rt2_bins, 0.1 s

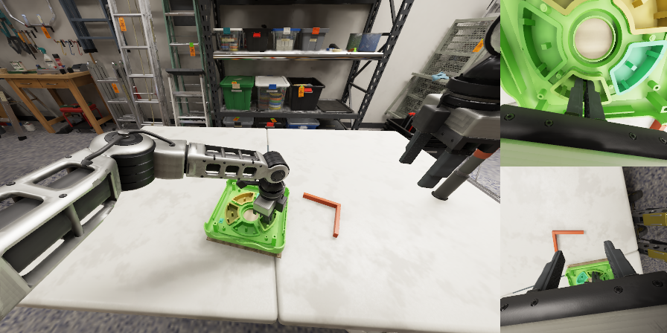R 390 -300 296, 0 0 -100, -98 18 0, 62. L 444 -35 40, 1 0 -100, 88 -48 1, 5. Base. Head 3 38. Camera 126 5 495, 79 4 -62, 5 -100 0

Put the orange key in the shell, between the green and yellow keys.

0 128 128 128 128 128 128 112 128 128 126 128 128 128 255 128 128 128 128 128
